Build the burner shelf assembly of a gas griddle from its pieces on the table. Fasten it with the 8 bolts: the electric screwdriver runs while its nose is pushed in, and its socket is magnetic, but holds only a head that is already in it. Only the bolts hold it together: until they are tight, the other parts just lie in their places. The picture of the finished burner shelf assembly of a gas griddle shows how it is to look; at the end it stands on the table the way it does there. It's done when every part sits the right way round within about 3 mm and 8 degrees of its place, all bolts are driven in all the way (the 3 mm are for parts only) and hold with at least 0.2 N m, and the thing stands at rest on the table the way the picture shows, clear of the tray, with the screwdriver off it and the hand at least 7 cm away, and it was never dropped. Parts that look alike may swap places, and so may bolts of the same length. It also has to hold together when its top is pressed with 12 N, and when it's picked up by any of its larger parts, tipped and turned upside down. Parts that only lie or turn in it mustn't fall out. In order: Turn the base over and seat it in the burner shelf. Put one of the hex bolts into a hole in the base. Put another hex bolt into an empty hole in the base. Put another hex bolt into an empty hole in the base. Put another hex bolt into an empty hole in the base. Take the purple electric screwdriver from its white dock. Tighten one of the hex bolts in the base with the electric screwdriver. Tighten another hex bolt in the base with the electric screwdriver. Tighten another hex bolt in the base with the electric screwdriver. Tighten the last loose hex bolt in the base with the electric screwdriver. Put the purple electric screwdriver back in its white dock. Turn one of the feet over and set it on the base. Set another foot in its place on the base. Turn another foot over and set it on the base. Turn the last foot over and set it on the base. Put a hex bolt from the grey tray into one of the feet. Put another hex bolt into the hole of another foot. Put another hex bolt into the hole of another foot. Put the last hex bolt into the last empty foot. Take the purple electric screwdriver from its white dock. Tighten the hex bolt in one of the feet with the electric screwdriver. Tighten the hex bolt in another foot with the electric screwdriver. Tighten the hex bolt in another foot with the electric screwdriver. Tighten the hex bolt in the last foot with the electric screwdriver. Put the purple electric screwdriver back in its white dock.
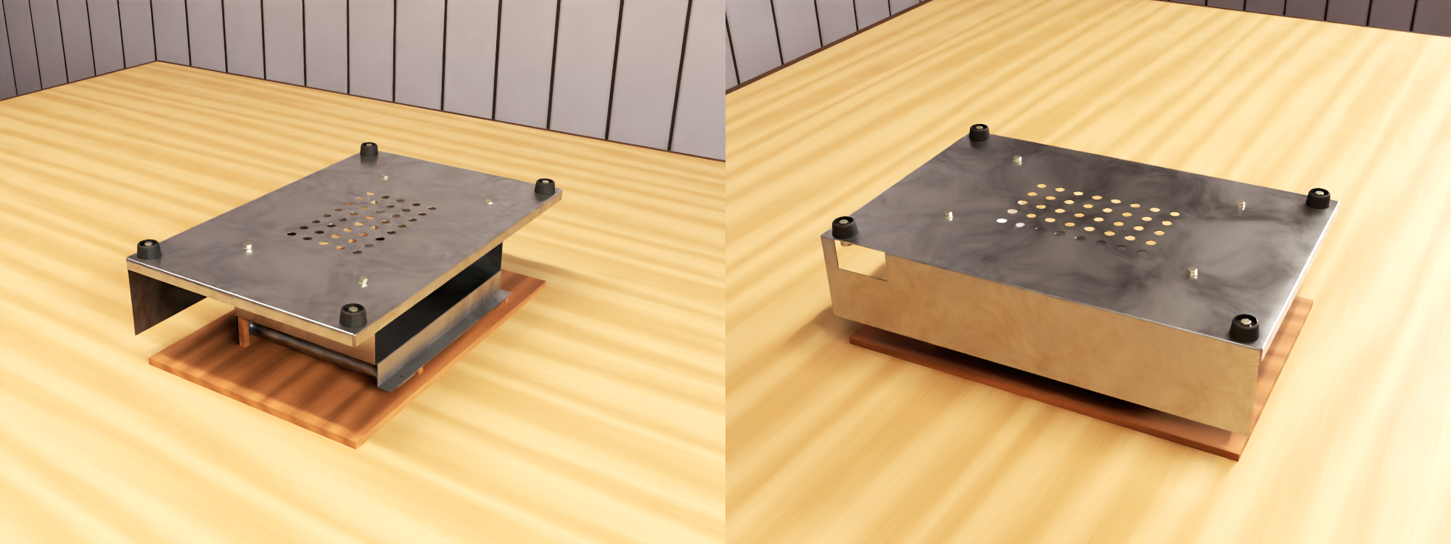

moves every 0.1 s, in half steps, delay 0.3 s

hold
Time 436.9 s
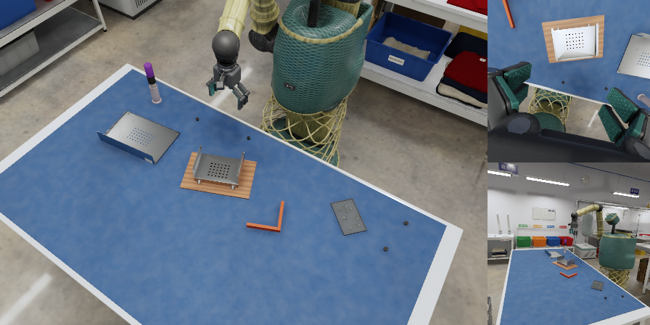C554 R480748500499600500417500556112e509658613

R500500500
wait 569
R500496500
R500488500e500488500
R500476500e500474500
R502464500e500462500
R502456500e500456500
R500448500e500446500
R500442500e500438498
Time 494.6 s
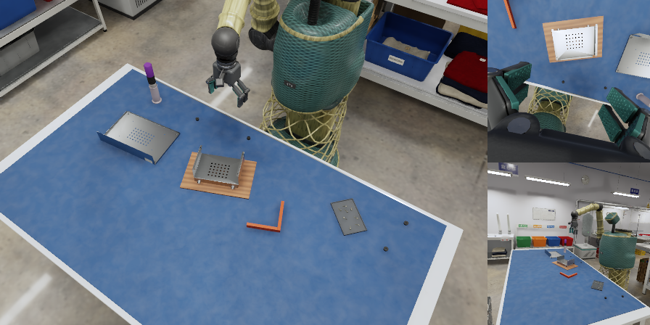C554 R480744500499600500417500556112e509656613

R500436500e500430498
R500430500e498418496
R502428500e498406494
R502430500e497396492
R500432500e497388490
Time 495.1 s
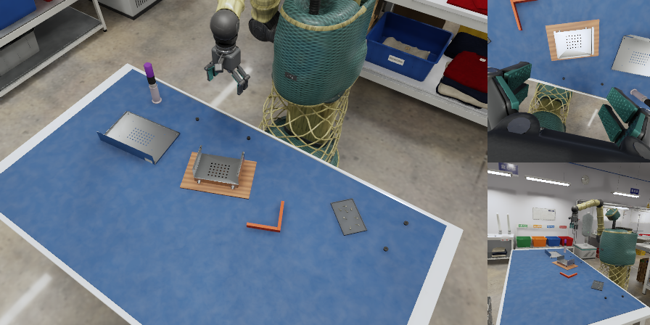C554 R480728500499600500417500556112e509643613

R500434500e495380488
R500440500e495376486
R500448500e495376484
R500458500e495380482
R502468500e495386482
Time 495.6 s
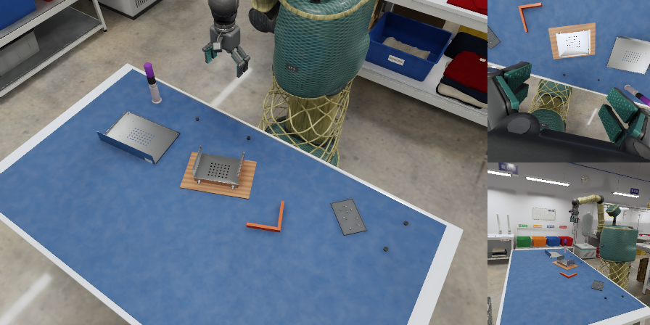C554 R480709500499600500417500556112e510630615

R502478500e495400482
R500488500e495418484
Re495436486
Re495456490
hold
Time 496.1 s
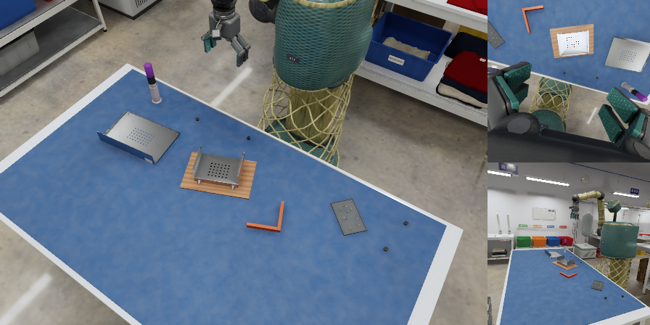C554 R480700500499600500417499556112e510618614

hold
hold
hold
hold
hold
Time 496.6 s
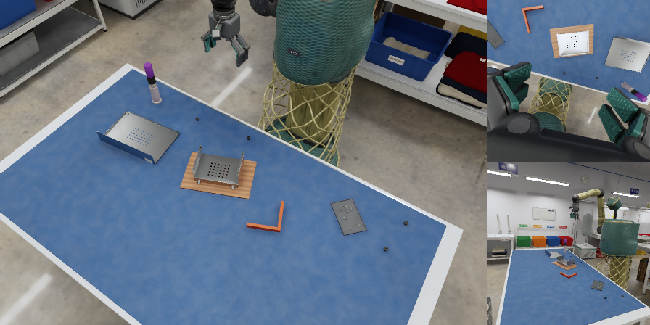C554 R480700500499600500417499556112e509610613

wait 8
R500498500500500500496
R494504500500504500500
R484516503500510500489
R472528504500514500500
R460538505502520500493
R449548507504524502500
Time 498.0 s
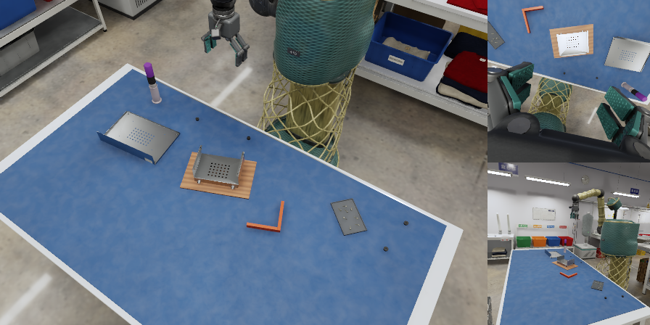C554 R479700500499600500418500557108e509610613

R441558508504528502494
R435564510504530502500
R429566511506528504495
R427566511506526504500
R429566510506526502495
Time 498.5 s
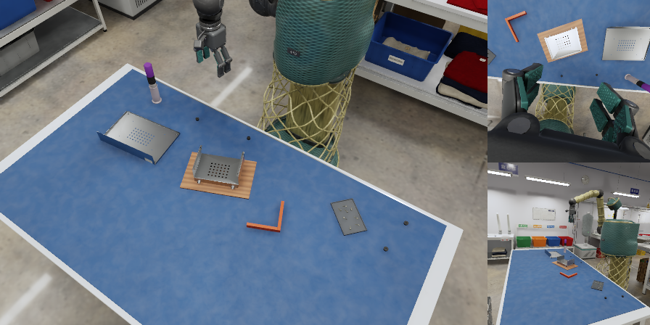C554 R467712502499600502431498572083e507612606

R429566510506526502500
R429568510506526504494
R429568511504524502500
R431566512504524502496
R431566512504524502500
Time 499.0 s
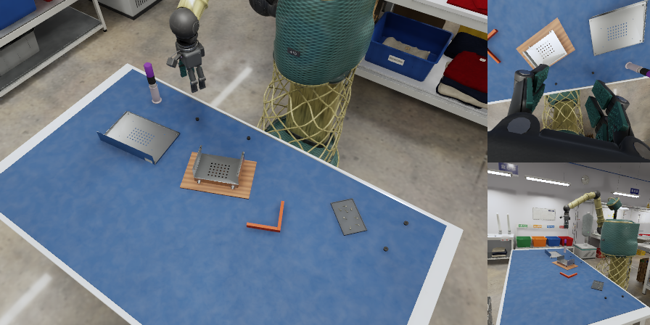C554 R450728504499600508449493586072e501618593

R431568510502522502494
R431568508502522502500
R431566510502522502495
R431566510502522504500
R431568510500522504495
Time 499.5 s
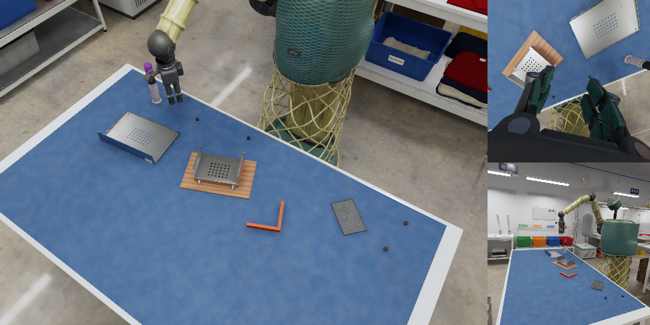C554 R428749507500599512473489596052e490626581

R431568510500520502500
R427566509500520502495
R427566509498522502500
R429566510498522504500
R431566510498520504500
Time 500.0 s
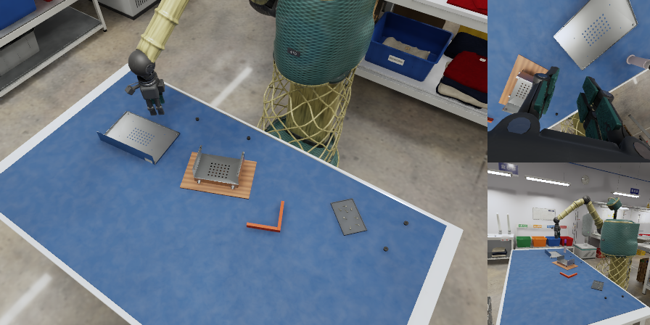C554 R409768510501599513493487599041e476638570

R431566510496520504500
R429566510496522504500
R429566510494522506503
R429568510494522506500
R429566510492524505497
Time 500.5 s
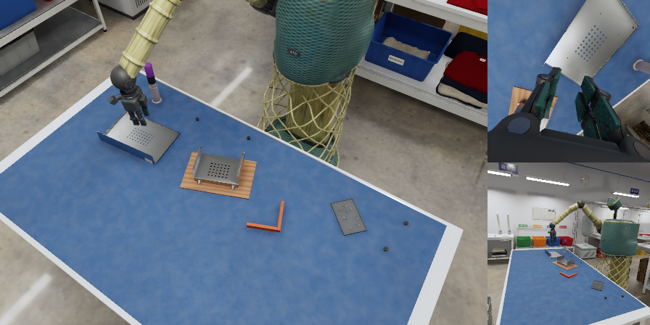C554 R389786512502599511514488598036e460652564

R433564508490526505500
R439560508490526503500
R454556505492520503500
R472554502494512504500
R488546499496506502500
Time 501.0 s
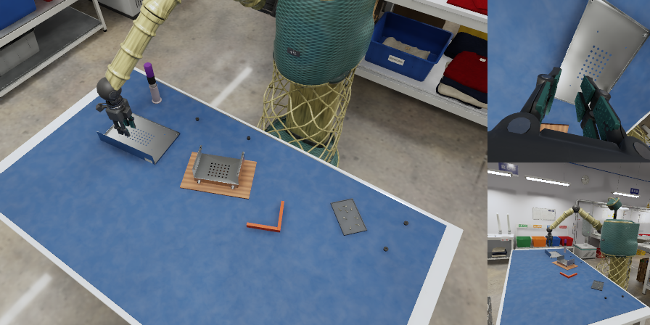C554 R370805515501600505536495593034e445668562

R498536500
R500520500
R502508498
hold
hold
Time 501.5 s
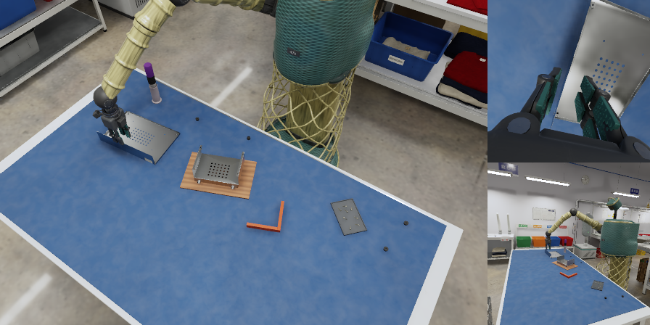C554 R362819516500600501546499589034e437679561

hold
hold
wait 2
R502506500
R500518500
R500528500
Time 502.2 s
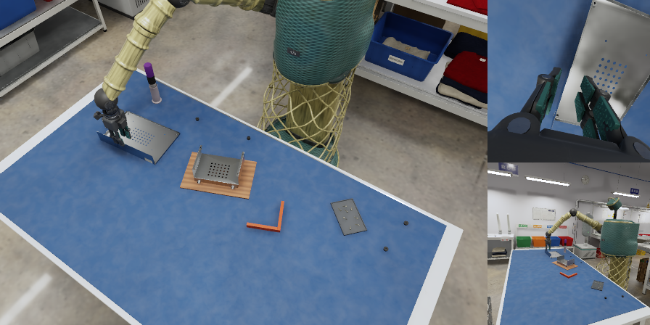C554 R362820515500600500546500589034e437679561

R500534500500500502500
R502536500
R502538500
R500536500
R500530500
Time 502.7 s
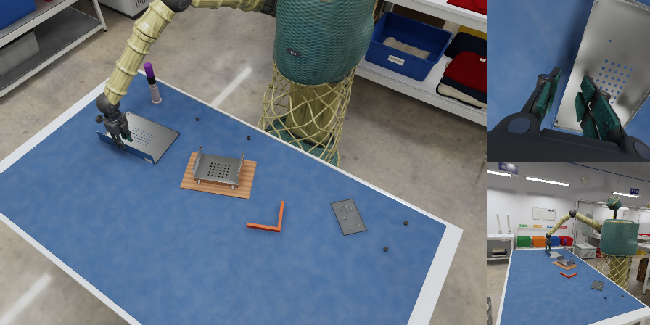C554 R362827516499600500546500589034e436683560

R500516500
R502506500
R502500500
R502498500500500500465
hold
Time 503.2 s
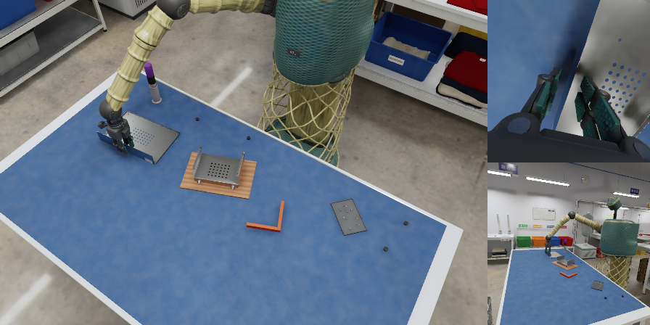C554 R362834515499600500546500589034e434689558

hold
hold
hold
hold
hold
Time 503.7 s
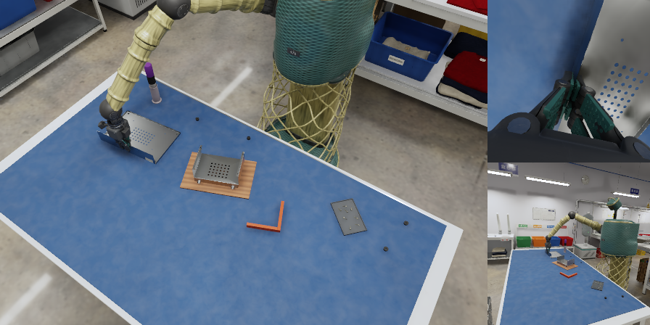C554 R362834515499600500546500589000e434689558

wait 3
R500498500
R500490500
R500480500
R500466500
R502454500
R502438500
R502428500
R502420498e515452515
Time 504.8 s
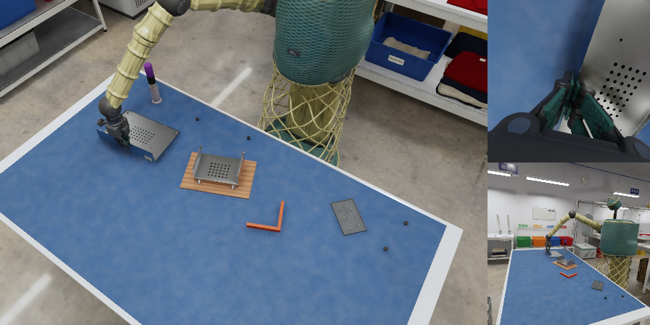C554 R362831516499600499546501589000e434686559

R502420500
R500426500502500498500
R500438500
R498452500
R500468500
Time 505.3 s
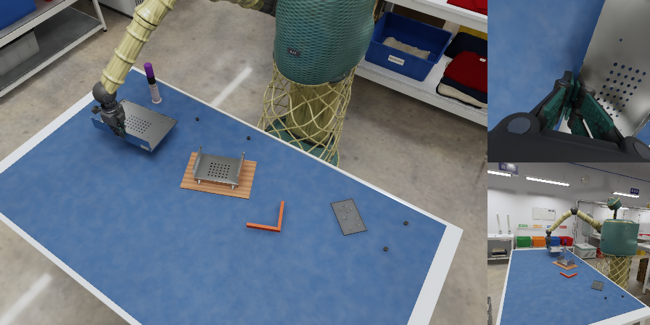C554 R362810516499600499546501589000e438674563

hold
R502494500
hold
hold
hold
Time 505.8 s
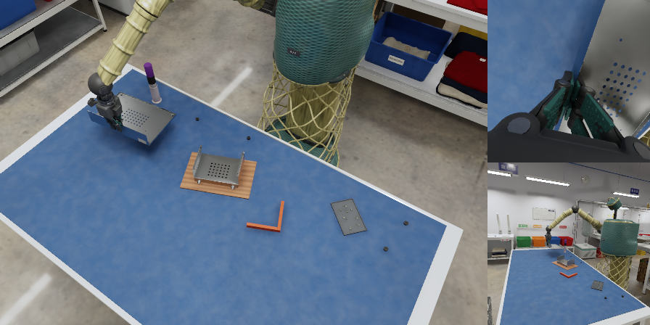C554 R362802515499600500546501589000e441668565

hold
hold
R502496500504500498500
hold
hold
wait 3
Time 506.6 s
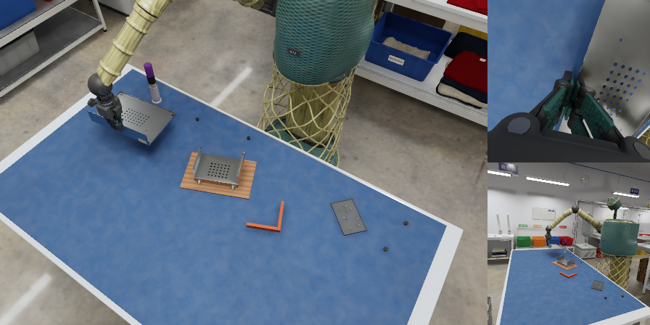C554 R362802515500600501546500589000e441668565

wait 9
R504496500502496500500
R508496501500486500500
R512496499500478498500
R516496501502470498500
R520498499500464498500
R524496498498464496500
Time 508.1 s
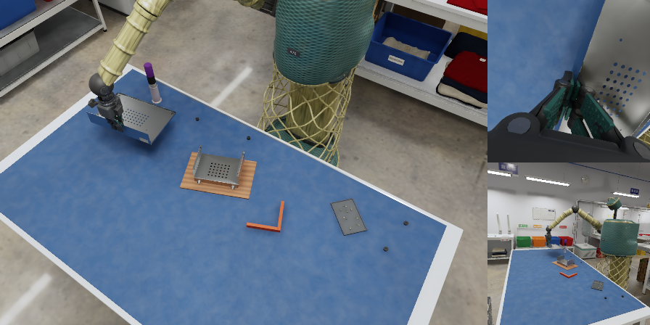C554 R363802515499600500539501592000e441667566

R524494498496464494500
R526496498494464494500
R528498496492464494500
R528496496490464493500
R532494498488464493500
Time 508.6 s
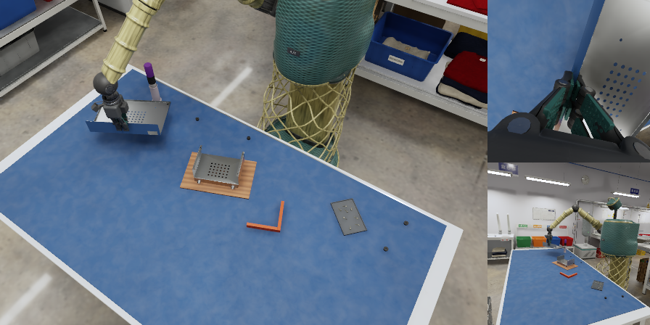C554 R369802515502600497505503600000e438664572

R534496498488464493500
R536496496488466493500
R538494494488466493500
R542494497488466493500
R544496497486466495500
